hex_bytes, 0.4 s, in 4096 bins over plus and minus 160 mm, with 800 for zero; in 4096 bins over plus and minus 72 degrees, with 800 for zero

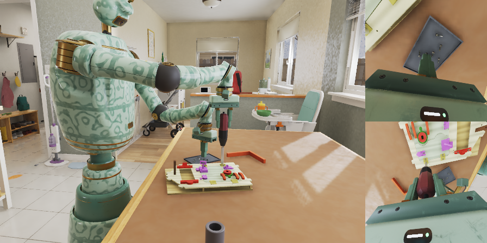R 168 211 959, 1 100 0, -99 1 -12, 34. L 101 379 1069, 0 100 0, -75 0 67, 0. Base. Camera 410, 0 20 98, 100 0 0

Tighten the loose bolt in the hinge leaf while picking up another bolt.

800800800800800800C738427FB832800800800FFF800800800
